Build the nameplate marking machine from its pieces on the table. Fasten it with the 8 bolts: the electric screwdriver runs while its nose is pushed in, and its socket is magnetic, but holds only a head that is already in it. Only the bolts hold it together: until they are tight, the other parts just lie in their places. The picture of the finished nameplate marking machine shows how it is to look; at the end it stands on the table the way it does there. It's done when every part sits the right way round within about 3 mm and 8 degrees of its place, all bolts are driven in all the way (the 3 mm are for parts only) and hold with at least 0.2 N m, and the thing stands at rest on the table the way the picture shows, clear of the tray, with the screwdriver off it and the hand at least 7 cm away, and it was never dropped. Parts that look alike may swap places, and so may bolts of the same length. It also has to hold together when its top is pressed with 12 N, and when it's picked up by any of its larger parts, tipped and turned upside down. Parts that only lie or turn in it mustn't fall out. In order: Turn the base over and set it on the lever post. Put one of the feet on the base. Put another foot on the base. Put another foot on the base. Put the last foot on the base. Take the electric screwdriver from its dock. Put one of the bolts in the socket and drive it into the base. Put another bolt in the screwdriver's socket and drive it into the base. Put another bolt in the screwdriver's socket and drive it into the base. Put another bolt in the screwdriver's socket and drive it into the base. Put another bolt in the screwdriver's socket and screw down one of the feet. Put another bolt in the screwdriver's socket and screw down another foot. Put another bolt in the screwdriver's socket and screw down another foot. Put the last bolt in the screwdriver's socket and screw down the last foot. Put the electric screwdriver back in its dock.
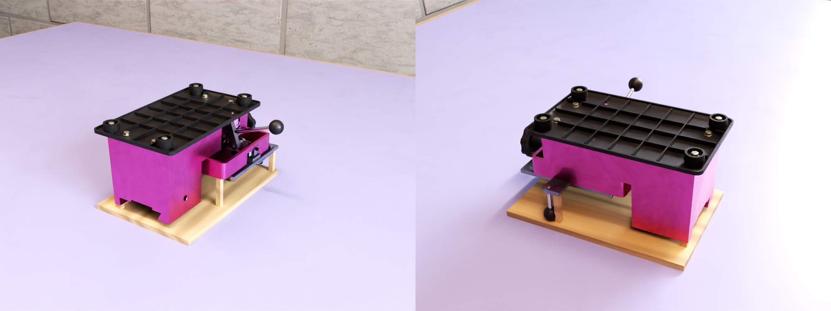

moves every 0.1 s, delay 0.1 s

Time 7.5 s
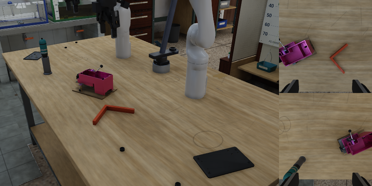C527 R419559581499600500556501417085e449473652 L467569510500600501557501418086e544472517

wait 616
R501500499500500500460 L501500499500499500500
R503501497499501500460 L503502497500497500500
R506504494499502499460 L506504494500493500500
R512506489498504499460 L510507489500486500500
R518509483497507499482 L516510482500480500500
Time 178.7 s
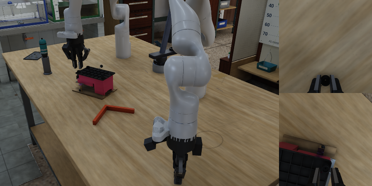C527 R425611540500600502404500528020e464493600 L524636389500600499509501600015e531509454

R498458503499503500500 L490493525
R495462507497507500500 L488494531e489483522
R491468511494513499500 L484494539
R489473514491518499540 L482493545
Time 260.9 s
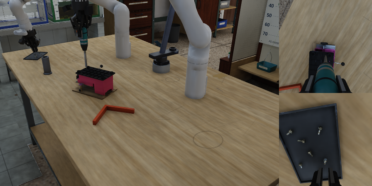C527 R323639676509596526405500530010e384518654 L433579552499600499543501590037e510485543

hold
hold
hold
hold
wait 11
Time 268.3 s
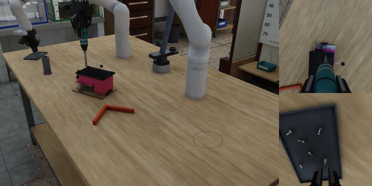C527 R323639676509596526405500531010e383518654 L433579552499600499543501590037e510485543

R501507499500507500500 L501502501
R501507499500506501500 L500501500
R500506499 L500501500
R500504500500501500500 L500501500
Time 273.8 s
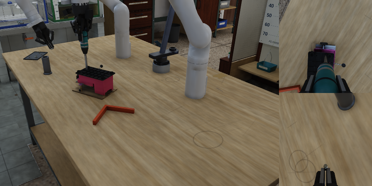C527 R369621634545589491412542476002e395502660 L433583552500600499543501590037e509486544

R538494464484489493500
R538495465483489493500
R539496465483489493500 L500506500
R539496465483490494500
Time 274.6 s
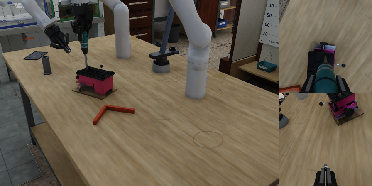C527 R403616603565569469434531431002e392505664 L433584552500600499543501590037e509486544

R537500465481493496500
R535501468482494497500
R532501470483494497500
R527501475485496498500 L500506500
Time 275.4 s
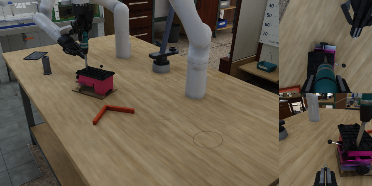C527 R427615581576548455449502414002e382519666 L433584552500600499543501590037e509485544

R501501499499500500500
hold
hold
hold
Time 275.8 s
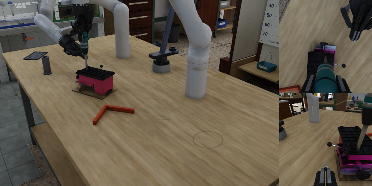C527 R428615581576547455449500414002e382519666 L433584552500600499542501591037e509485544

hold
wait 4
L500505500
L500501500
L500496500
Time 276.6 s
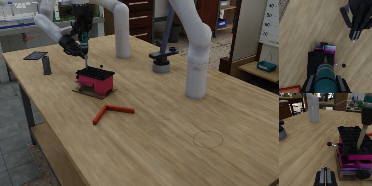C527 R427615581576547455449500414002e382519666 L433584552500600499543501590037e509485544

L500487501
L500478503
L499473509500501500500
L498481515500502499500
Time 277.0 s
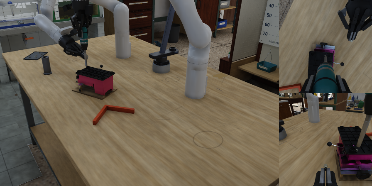C527 R427615581576547455449500414002e382519666 L433576554499600499543501590037e511485544

L497487525500503499500
L495488532500503500500
L495489540500504501500
L494490540500503501500
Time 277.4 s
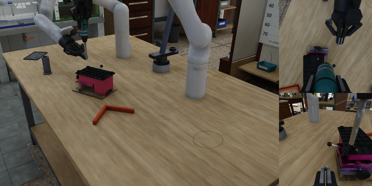C527 R427615581576547455449501414002e382519666 L431571567499600499547501588037e508487549

L495490535500503500500
L496493527500503500500
L497497519
L498501512
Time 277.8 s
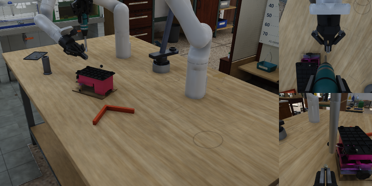C527 R427615581576547455449500414002e382519666 L429568579499600499550502586037e505491554

L499503504
L500503501
L500501500
hold
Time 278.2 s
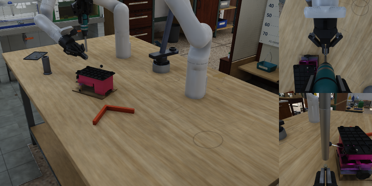C527 R427615581576547455449500414002e382519666 L429570580499600499550501586037e505491555

hold
hold
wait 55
L500502500
L500505500
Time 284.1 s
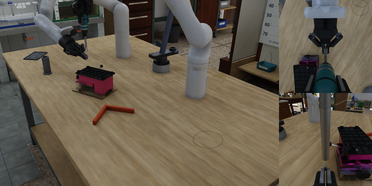C527 R427615581576547455449500414002e382519666 L429570580499600499550501586037e505491555

L501508500
L501509500
R500499500 L500507500
L500503499
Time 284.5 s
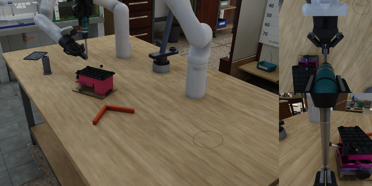C527 R427615581576547455449500414002e382519666 L429574580499600499550501586037e505491555

L500501500
L500501500
L500501500
L500501500
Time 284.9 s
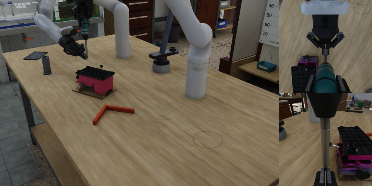C527 R427615581576547455449500414002e382519666 L429575580499600499550501586037e505491555

hold
L500501500
hold
hold
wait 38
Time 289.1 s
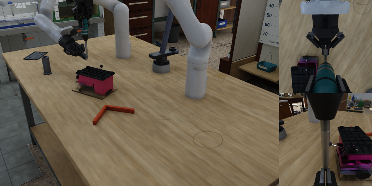C527 R427615581576547455449500414002e382519666 L429575580499600499550501586037e505491555

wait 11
R500500500500500500514
R500500500500500500504
hold
R498499501 L500498500
R494497503 L500494500
R489496507 L501492498
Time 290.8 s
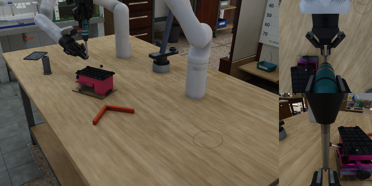C527 R427615581576547455449500414010e382519666 L429576580499600499550501586037e505491555

R486494510501500500500 L502492495
R484495512503501501500 L505491489
R483497514506502502500e510486500 L509490483
R479500519509503503500 L513489475
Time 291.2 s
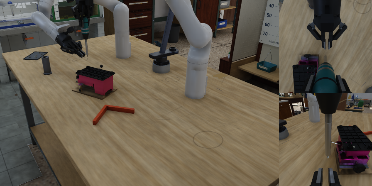C527 R421613585575549455448503415010e384515668 L431572577499600499550501586037e508488552

R475500523510503504500 L517489469
R469500528512505505500 L520491463
R465501532514506506500 L522493458e525484483
R464501534515506507500 L523497456
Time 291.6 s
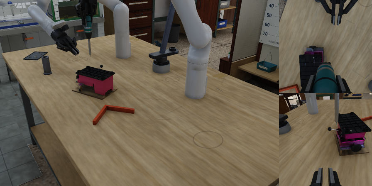C527 R409613596568561460441513420010e390507669 L438569563498600499551501586037e517481544

R463502534515506507500 L524500456
R462503534515507507500 L524503457
R462505534514507507500 L524506457
R462505534514507508500 L522508461
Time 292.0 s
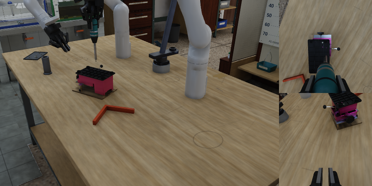C527 R393615611558575468432523430010e395502669 L449570544499600499551501586037e528476537

R462506534514508508500 L519509466
R462507534513509508500 L514509473
R463508534513509509500 L511508479
R461508534513509509500e504496492 L508509486
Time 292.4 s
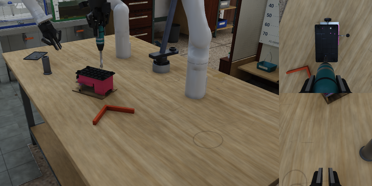C527 R377618625545586477421527445010e397500669 L456574530499600500551501586037e533474533

R462509534512509509500 L504510492
R461510535512510509500 L502510497
R462510535511510510500 L500509499
R463511534511509510500 L500504500
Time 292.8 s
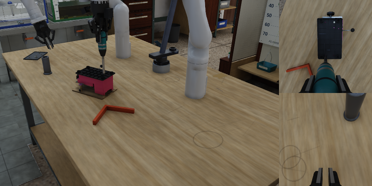C527 R360622640531594487411524461010e397500667 L457579527499600499550501586037e533474532

R462512534511510511500
R462513534510510511500
R462514534509510511500
R465514533509510510500
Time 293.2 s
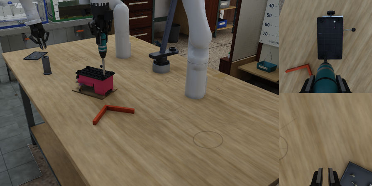C527 R344627655516599499404515478010e395502666 L457580527499600499550501586037e533474532

R469514529508509510500
R473511524506507509500
R479510518504506507500
R485510512503504505500
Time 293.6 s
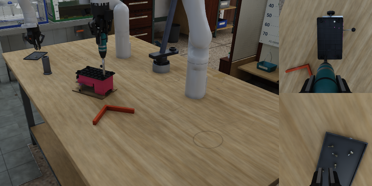C527 R331633667504600507400504491010e392506665 L457580527499600499550501586037e533474532

R491513508502502504500
R497514503501501502500
R500512501
R499506500
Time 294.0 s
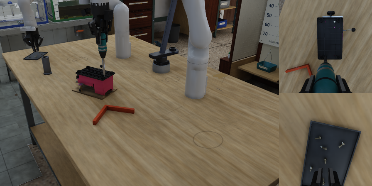C527 R328638670500600510400500495010e390508664 L457580527499600499550501586037e533474532

hold
hold
hold
hold
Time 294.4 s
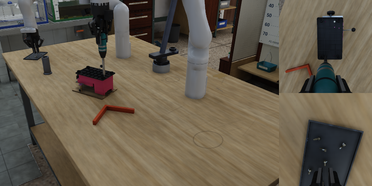C527 R327639670500600510400500495010e389509664 L457580527499600499550501586037e533474532

hold
hold
hold
hold
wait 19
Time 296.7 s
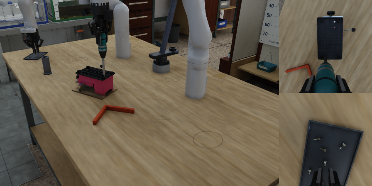C527 R327639670499600510400500495010e389509664 L457580527499600499550501586037e533474532

hold
hold
hold
hold
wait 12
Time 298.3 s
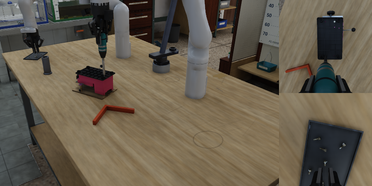C527 R327639670499600510400500495010e389509664 L457580527499600499550501586037e533474532

hold
hold
hold
hold
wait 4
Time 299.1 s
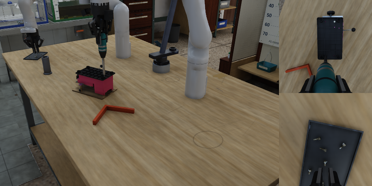C527 R327639670499600510400500495010e389509664 L457580527499600499550501586037e533474532

hold
hold
hold
hold
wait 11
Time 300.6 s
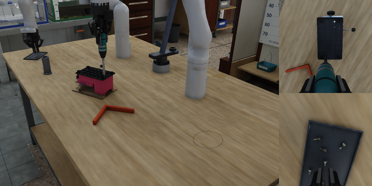C527 R327639670499600510400500495010e389509664 L457580527499600499550501586037e533474532

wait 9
R500501500
R500502500 L500500500
R501504499500501500500 L501501500
R501506499500502500500 L501502499
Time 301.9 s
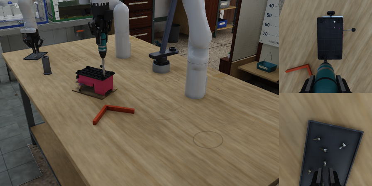C527 R327640670499600510400500495010e389509664 L457580527499600499550501586037e533474532

R500508499 L500501499
R500507500 L500501500
R500504500
L500501500
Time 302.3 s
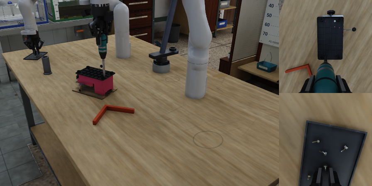C527 R328642670500600510400500496010e388510664 L458581527499600499550501586037e532474532

R500501500501500500490
L500501500
R500500500500500500500
L500500500
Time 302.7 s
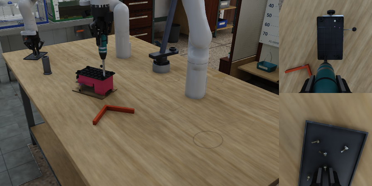C527 R327643670500599511400500496002e388510663 L458581527499600499550501586037e532474532

hold
hold
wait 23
R500499500
R500495500 L500501500
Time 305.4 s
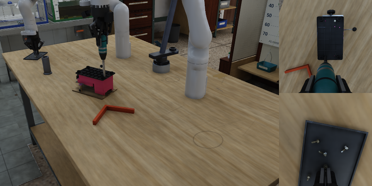C527 R328643670500599510400500496002e388510664 L458582527499600499550501586037e532474532

R500490500 L500503500
R501484499 L500504500
R504481497499499499500e508490497 L500505500
R508481493498498497500 L501507500
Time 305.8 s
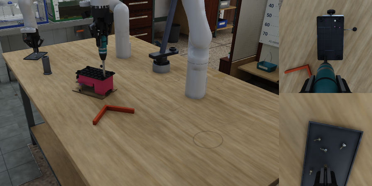C527 R328636669500600510400500496002e391507663 L457582527499600499550501586037e532474532

R513484488497497495500 L501508500
R519486483496495493500
R524483479495493492500
R530482473493492490500
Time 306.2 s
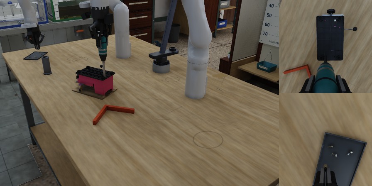C527 R336629662508600504401508488002e394503664 L458583527499600499550501586037e531475532

R535482468491491488500 L500505500
R537481466490490488500
R538482466489490488500
R538484467489490488500
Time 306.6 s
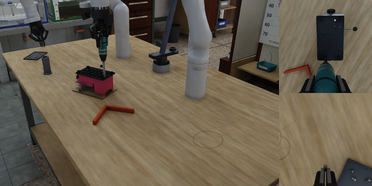C527 R352621648524597493406521473002e398499666 L458583527499600499550501586037e531475532

R538486467489491488500 L500505500
R537488466488491488500
R537489466487491489500
R538491467487491489500 L500505500
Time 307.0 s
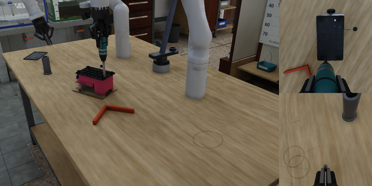C527 R368615634540590482415529456002e398499668 L458583527499600499550501586037e531475532

R538493467487491490500
R537494467487492490500 L501506500
R537495467486492490500
R536496467485492491500e491509501
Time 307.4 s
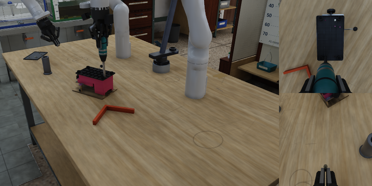C527 R384611620555579471426530440002e396501670 L458584527499600499550501586037e531475532

R537498467485493491500
R537500466485493491500 L500505500
R537501466485494492500
R537503467485494492500
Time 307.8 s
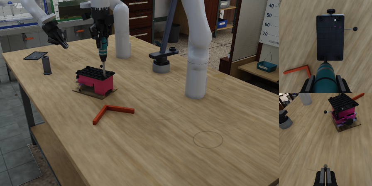C527 R399610606568563462437524426002e391506670 L458584527499600499550501586037e531475532

R537504467485495492500
R536507466484496492500 L500505500
R536508467484496493500
R533509470485496494500
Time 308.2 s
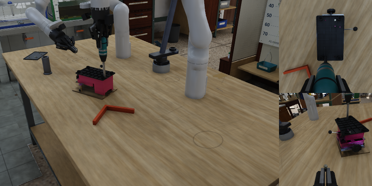C527 R415612592577546455445512418002e383518670 L458584527499600499550501586037e531475532

R530508473487497494500 L500505500
R524508478489498495500e485527494
R519506484492499496500
R512505490495500498500 L500505500
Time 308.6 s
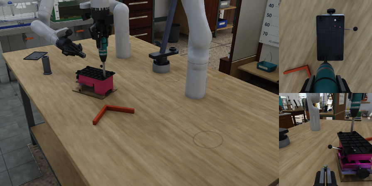C527 R426615582582532452449502414002e376529668 L458584527499600499550501586037e531475532

R507503494497500499500
R503502497 L500505500
R501501499
hold
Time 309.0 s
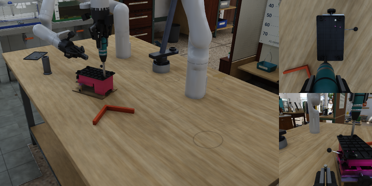C527 R428616581582530451449500414002e375532667 L458584527499600499550501587037e531475532

hold
L500505500
hold
hold
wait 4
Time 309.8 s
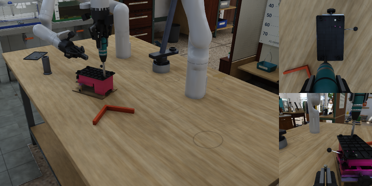C527 R428616581582530451449501414002e375532667 L458584527499600499550501586037e531475532

hold
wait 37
L501503500
L501499500
L500491501
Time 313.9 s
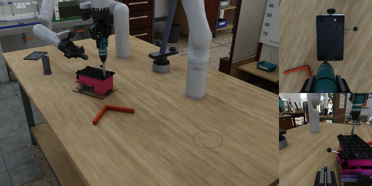C527 R428616581582530451449501414002e375532667 L458584527499600499550501586037e532475532

L500482502
L498476505500501500500
L495479509
L491487517500501499500
